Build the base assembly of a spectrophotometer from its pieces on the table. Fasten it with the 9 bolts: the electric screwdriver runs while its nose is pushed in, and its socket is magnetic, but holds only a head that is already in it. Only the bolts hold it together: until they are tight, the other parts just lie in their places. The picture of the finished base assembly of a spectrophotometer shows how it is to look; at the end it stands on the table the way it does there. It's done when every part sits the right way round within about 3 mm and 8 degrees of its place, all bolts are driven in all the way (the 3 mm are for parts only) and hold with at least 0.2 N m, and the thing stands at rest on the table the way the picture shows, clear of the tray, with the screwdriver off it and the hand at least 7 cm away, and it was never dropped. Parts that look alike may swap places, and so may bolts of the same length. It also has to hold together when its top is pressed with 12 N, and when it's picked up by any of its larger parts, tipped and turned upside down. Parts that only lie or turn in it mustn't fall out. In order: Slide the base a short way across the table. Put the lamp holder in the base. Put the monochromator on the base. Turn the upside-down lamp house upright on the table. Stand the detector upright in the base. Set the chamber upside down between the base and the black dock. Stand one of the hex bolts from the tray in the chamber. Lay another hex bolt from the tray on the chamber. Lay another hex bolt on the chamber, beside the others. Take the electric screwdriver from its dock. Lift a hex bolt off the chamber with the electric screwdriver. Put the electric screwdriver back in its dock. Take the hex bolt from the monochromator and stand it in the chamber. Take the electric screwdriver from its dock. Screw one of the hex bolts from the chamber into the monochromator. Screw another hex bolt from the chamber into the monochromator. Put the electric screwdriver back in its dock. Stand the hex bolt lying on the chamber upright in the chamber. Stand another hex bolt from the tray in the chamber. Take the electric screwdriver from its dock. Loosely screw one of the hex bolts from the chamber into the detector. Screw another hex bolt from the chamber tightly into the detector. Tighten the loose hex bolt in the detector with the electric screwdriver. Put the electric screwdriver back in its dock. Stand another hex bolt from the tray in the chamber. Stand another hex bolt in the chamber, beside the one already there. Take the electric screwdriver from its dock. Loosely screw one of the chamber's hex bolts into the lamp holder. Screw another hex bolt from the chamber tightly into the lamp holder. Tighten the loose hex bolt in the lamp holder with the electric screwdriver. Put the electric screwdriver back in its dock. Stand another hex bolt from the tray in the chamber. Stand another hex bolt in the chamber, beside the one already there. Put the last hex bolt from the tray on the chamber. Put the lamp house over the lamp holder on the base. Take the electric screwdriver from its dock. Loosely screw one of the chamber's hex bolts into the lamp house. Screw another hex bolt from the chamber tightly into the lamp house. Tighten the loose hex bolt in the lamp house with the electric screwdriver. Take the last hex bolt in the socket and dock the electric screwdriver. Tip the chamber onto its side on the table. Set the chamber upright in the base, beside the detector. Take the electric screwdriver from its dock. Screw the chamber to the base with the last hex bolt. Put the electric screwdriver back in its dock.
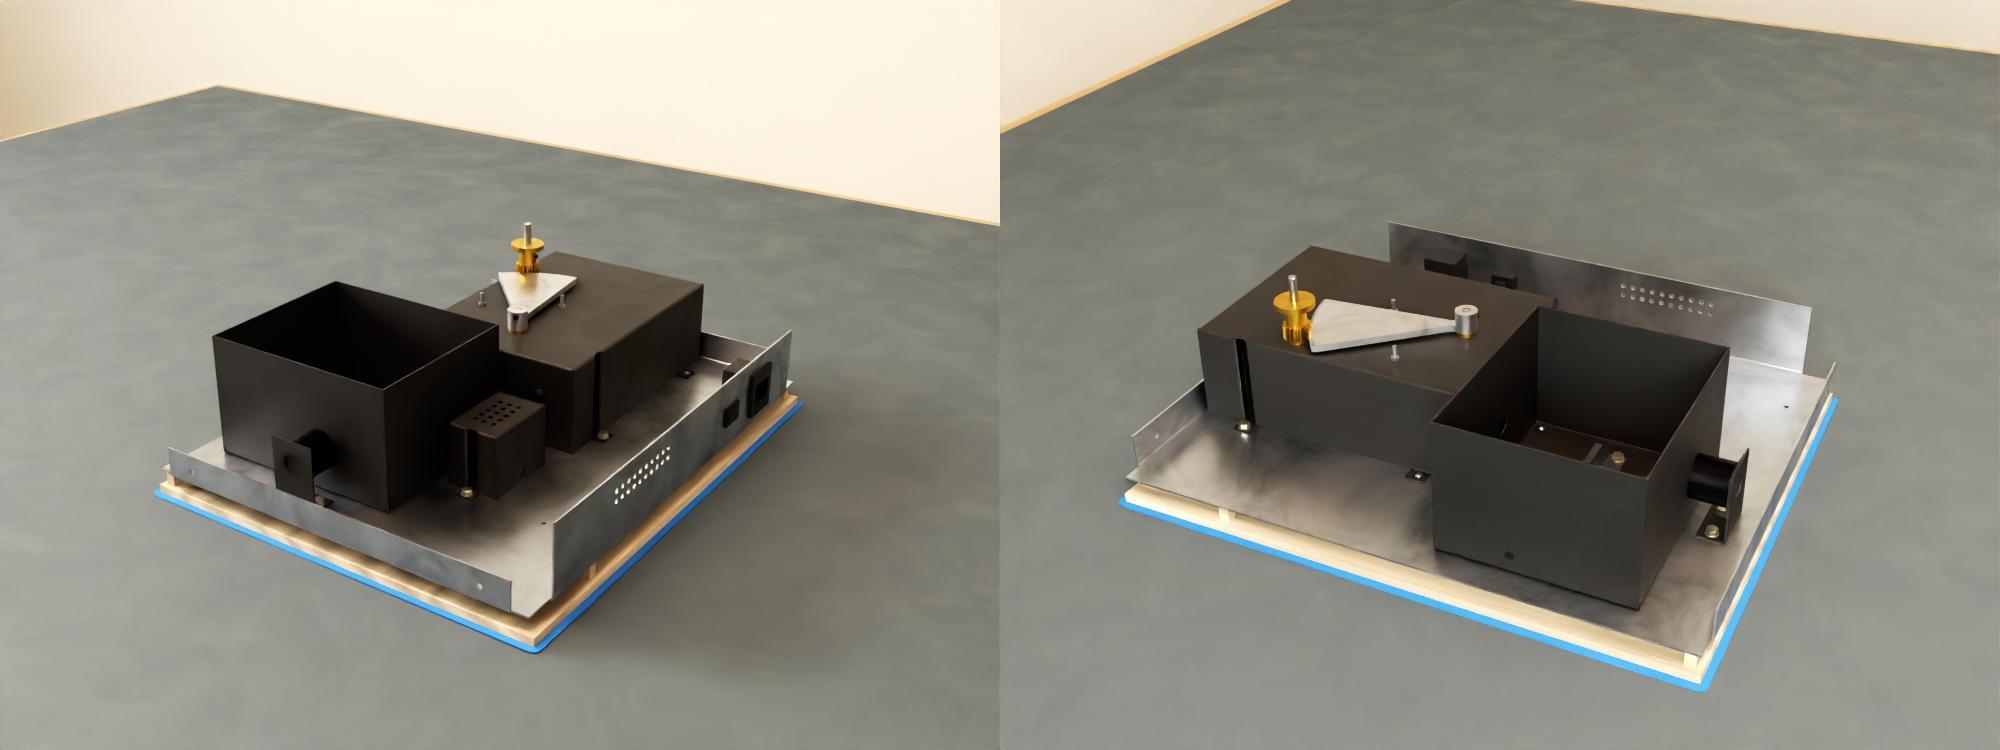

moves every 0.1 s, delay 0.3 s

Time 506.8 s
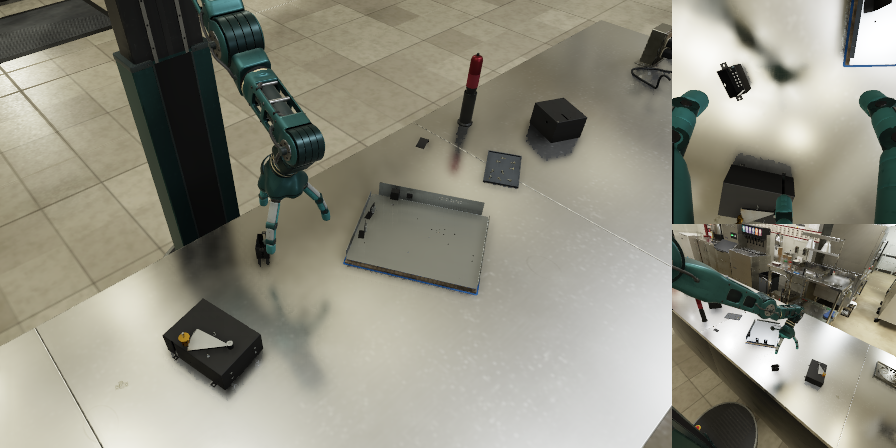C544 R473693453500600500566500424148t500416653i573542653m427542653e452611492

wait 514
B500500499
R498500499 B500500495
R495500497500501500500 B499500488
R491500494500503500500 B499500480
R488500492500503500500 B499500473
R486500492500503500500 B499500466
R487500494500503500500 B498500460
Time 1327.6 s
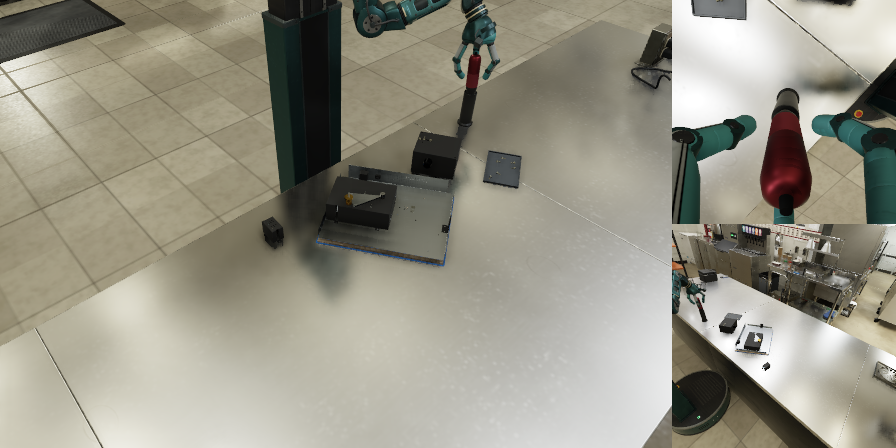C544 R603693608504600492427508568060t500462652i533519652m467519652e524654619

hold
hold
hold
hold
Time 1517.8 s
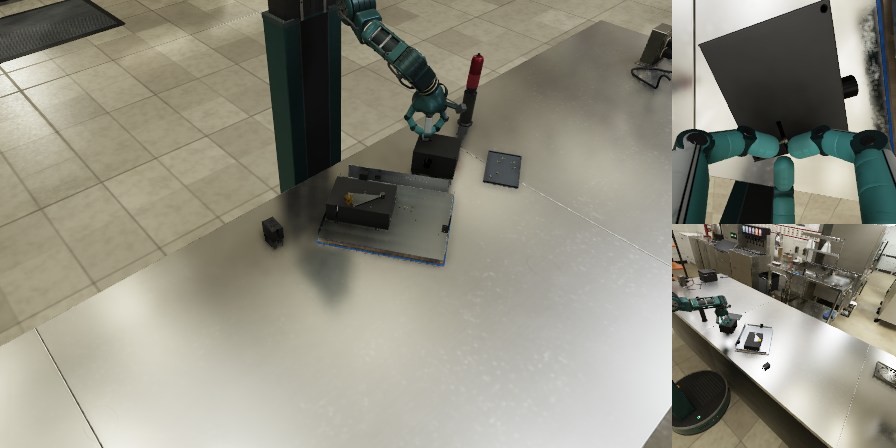C544 R562714559500600500410500457011t500486636i512507636m488507636e514640607

hold
hold
hold
hold
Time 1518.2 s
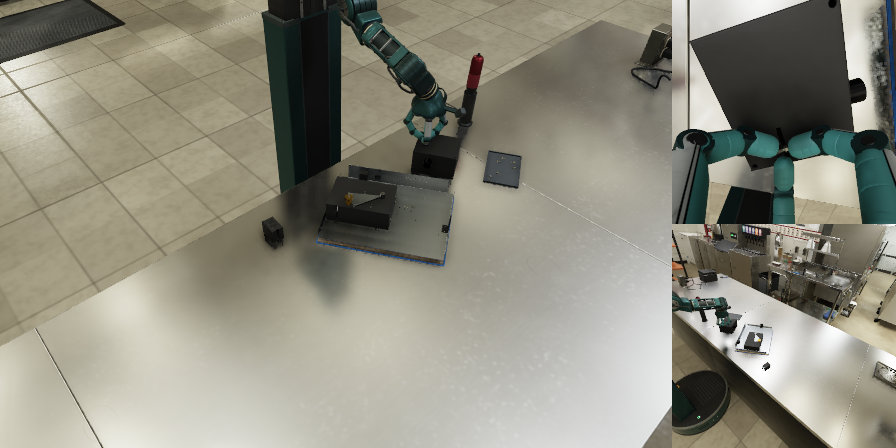C544 R562716559500600500410500457011t500486636i512507636m487507636e515640607

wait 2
Rt500502500i499499500m502499500
Rt500503498i496498497m504498497
Rt500507496i492495494m508495494
Rt500508495i490494492m510494492
Rt500505497i493496496m507496496
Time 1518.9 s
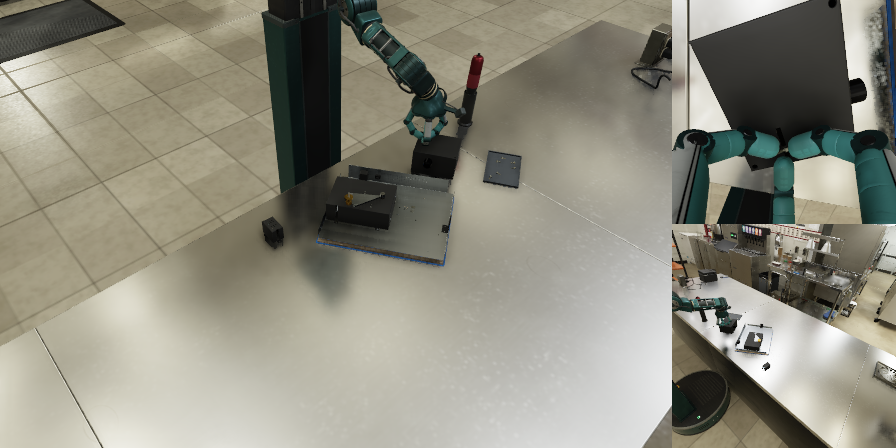C544 R562716559500600500410500457009t500487636i511506636m489506636e515640607

Rt500507495i491495493m510494493
hold
Rt500507495i491495493
hold
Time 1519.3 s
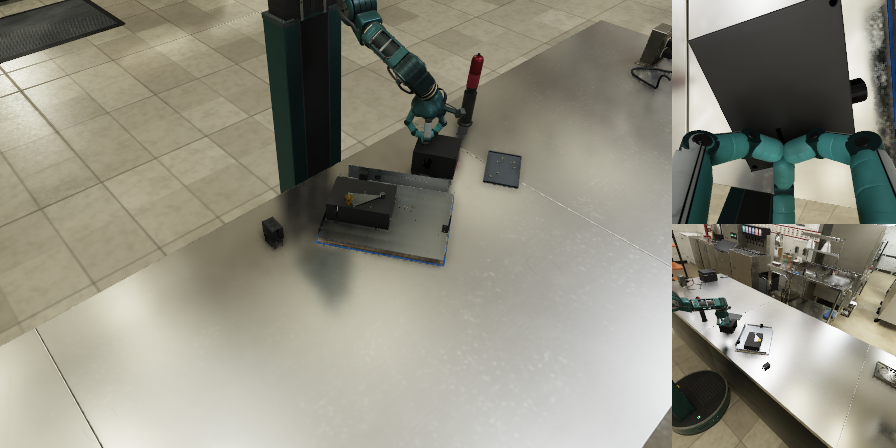C544 R562717559500600500410500457001t500490634i507504633m492505634e515640607

hold
hold
hold
hold
Rm510494491
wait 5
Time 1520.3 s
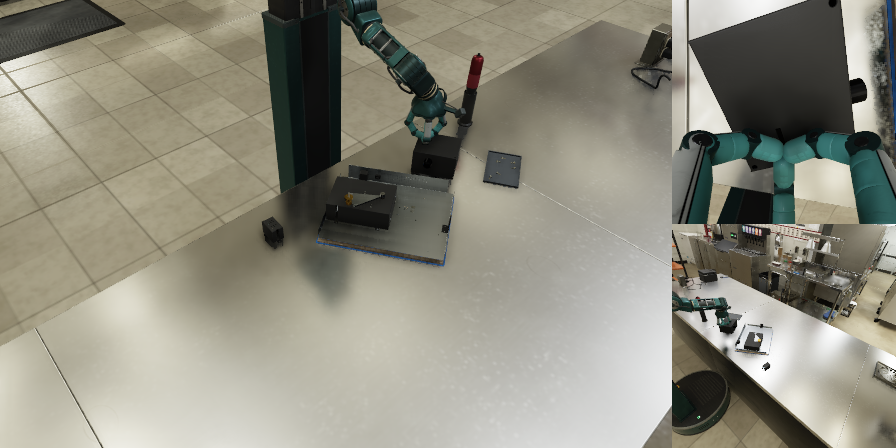C544 R562717559500600500410500457001t500490634i507504633m492505634e515640607

hold
Ri491495494
hold
hold
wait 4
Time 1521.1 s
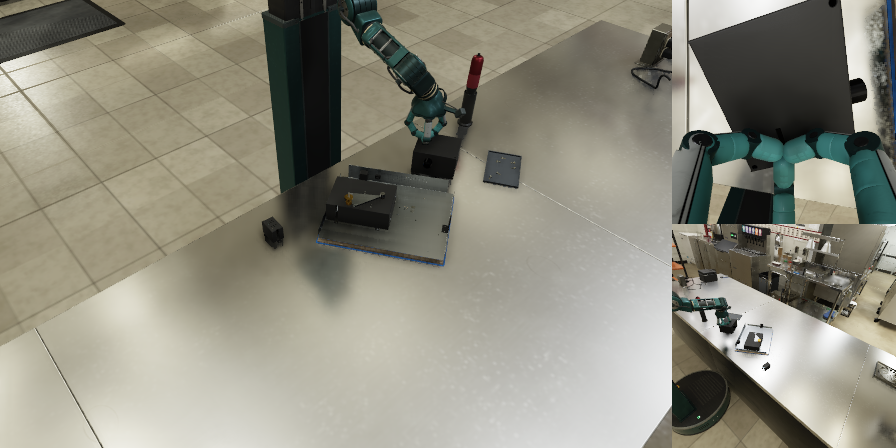C544 R562717559500600500410500457001t500490635i507504634m492505634e515640607

hold
hold
hold
hold
Rm510494490
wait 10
Rt500507496
hold
hold
hold
hold
hold
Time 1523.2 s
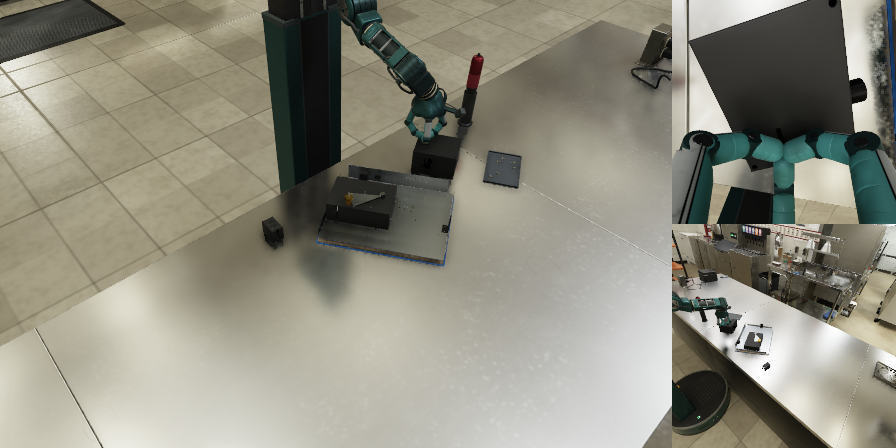C544 R562717559500600500410500457001t500490635i507504634m492505634e515640607

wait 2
R500500500500499500500i492495494
R501499500499495500500
R501498499499490499500
R502498499498487499500
R502499499498486498500
R502500500498485498500
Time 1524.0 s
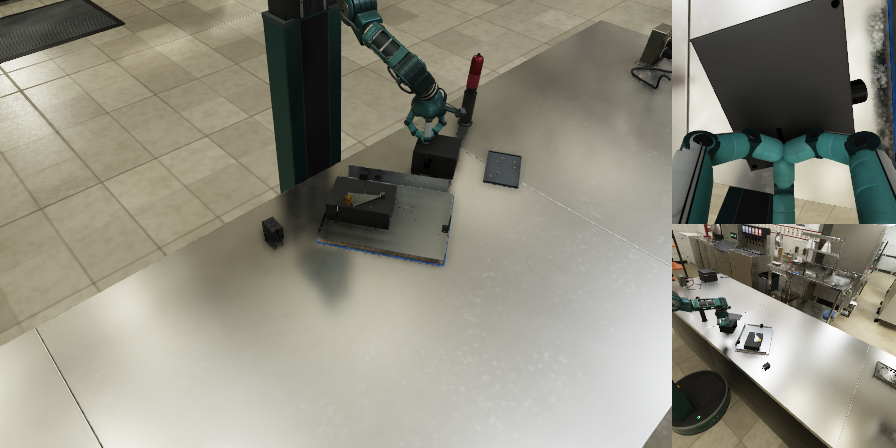C544 R563716559500600499412500453001t500490635i507504634m492505634e515640606

R502499499498485498500m511493489
R502499499497485499500m511493489
R502500500497485499500m511493489
R501500500498485498500
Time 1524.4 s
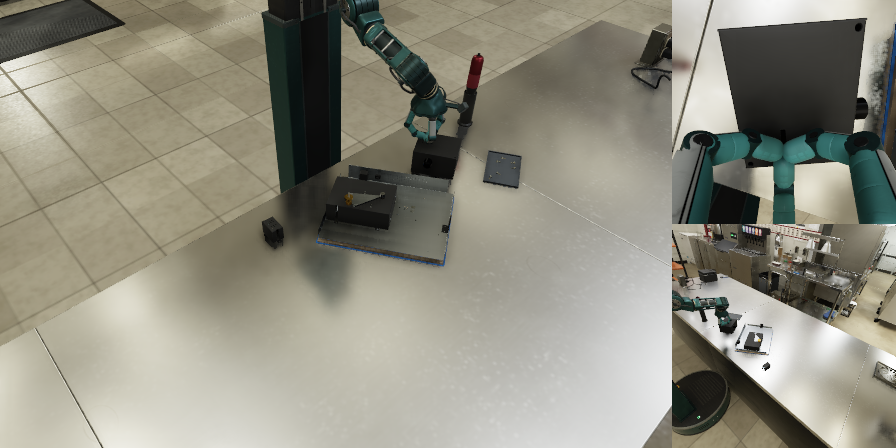C544 R563716559504600496424500435001t500490635i507504634m492505634e516640604

R501500500498485498500
R502500499498485499500
R502499499498485499500
R502499499498485498500
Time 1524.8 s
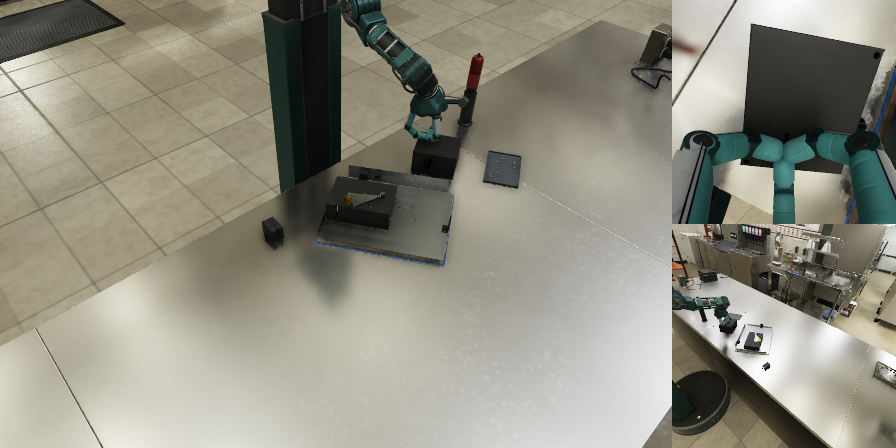C544 R564716558507599493441499420001t500490635i507504634m492505634e517639602

R502500500498485498500
R502500500497485499500
R501500499497486499500
R501500499498486498500
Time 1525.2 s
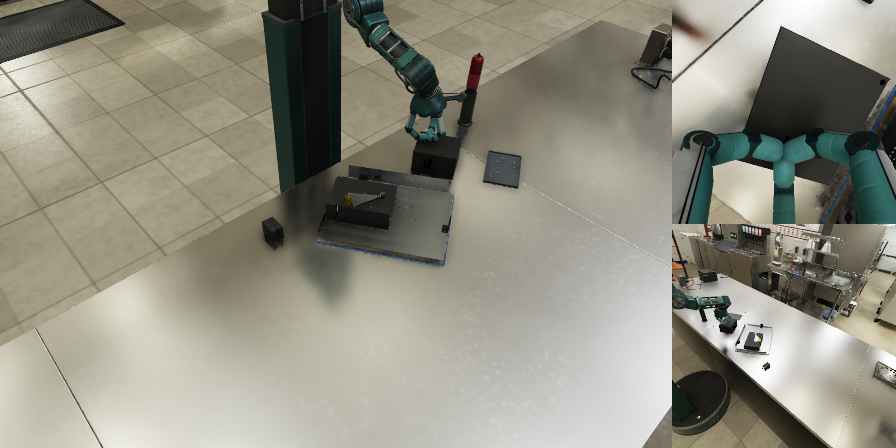C544 R565716558512599492460497408001t500490635i507504634m492505634e519639600

R502500499498485498500
R502500499498485499500
R502500500498485499500
R502499500497485498500
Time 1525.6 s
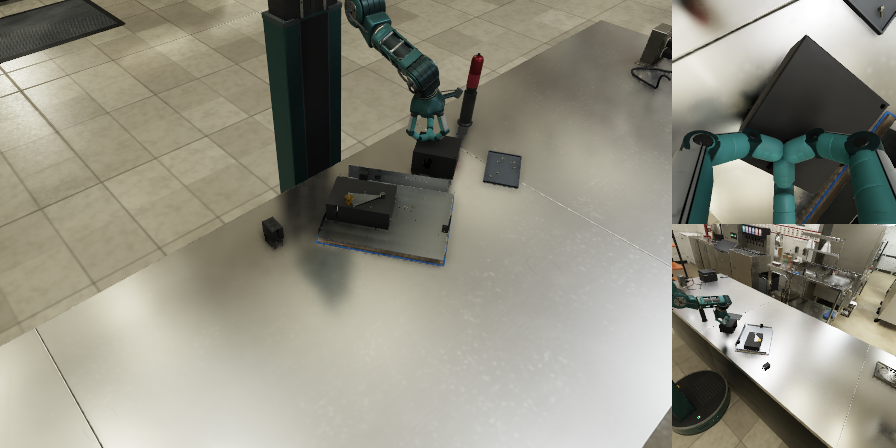C544 R566716558516598491481494402001t500490635i507504634m492505634e520638599

R501499499497485498500
R501500499498486499500
R501500499498488499500
R501500500499493499500
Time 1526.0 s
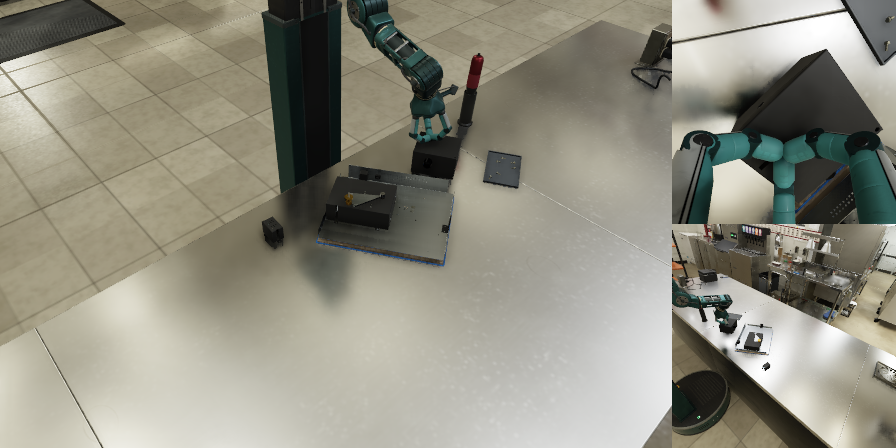C544 R567715557520597491504490401001t500490635i507504634m492505634e521638598

hold
R500500500
hold
hold
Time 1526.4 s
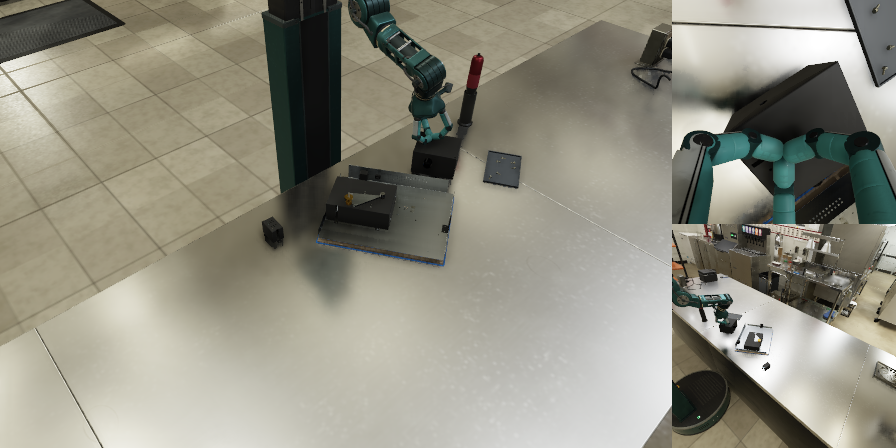C544 R567715557523597492518488402001t500490635i507504634m492505634e522638597

Rt500506495
R500501499
R500502499i492495495
R500503499
R500503500
hold
Rm511493489
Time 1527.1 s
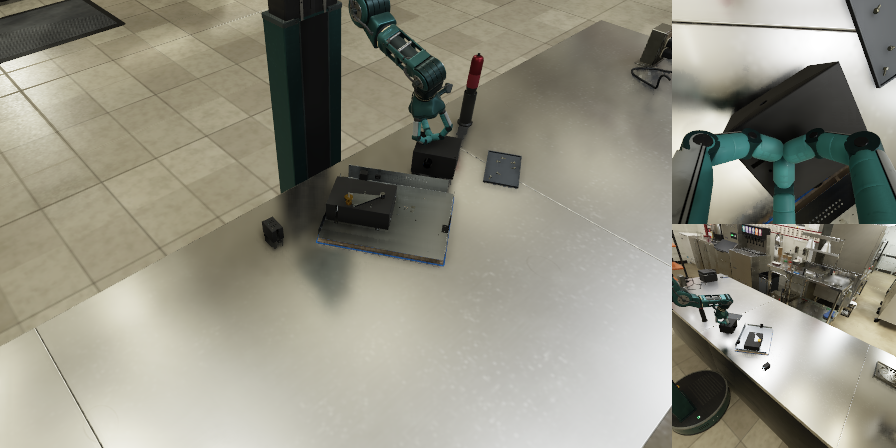C544 R567716557523597492517488402001t500490635i507504634m492505634e522637596

Rm511493489
Rm511493489
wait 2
Rt500506496i493496495m509494490
Rt500502498i497498498m504497496
Rt500499500i500500501m499500500
Ri501501500
Rt500498500i502501500m498501500
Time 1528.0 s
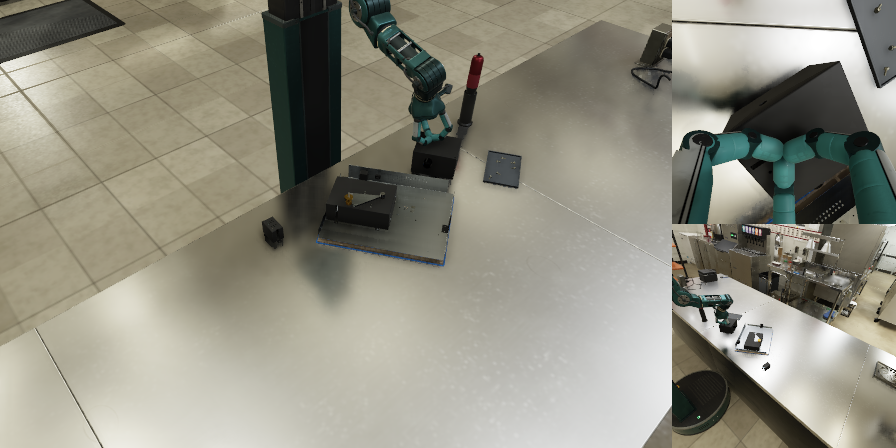C544 R567716557523597492517488402001t500490635i507504634m492505634e523637596

Rt500497500i503502500m497501500
Rt500496501
Rm497502501
Rt500497502
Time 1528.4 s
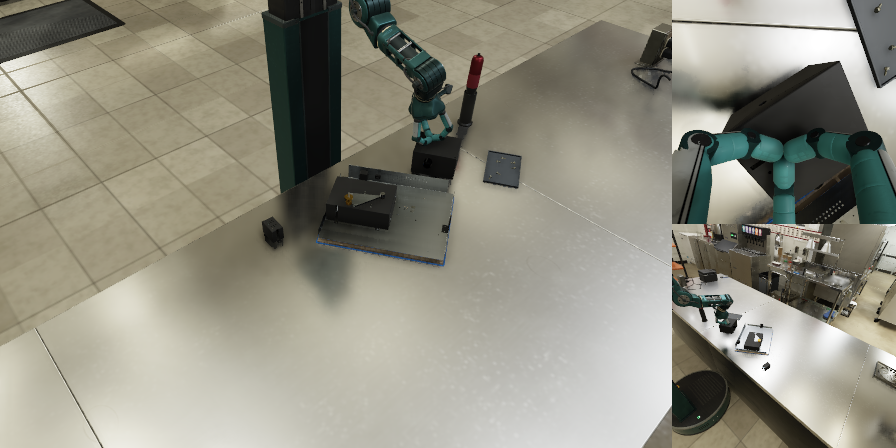C544 R567716557523597492517488402004t500489634i509505634m491505634e523637596

Rt500497502
Rt500497502m498501501
Rt500497502
hold
R500498500
R499493500t500497503m498501502
R497486501t500499501m500500501
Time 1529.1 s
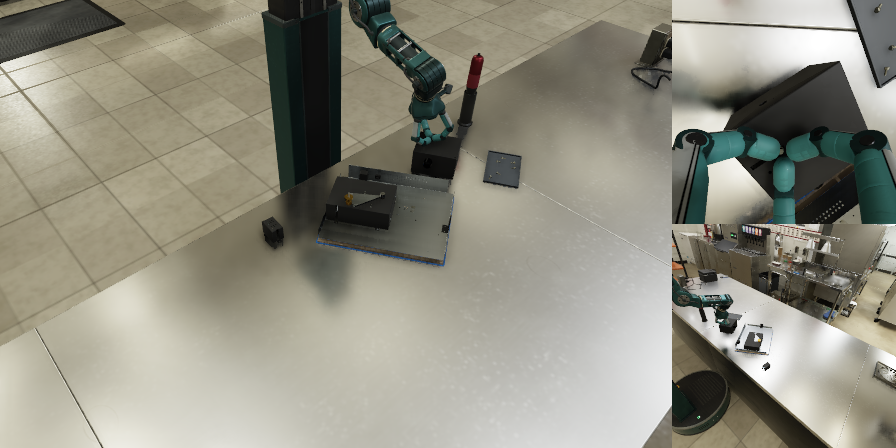C544 R567716557523597492517488402008t500487634i510506634m489506634e523637596

R494480502i502501501m500500501
R495484502t500501500i502501502m500500501
Ri502501502
R500500501500499500500i502501502
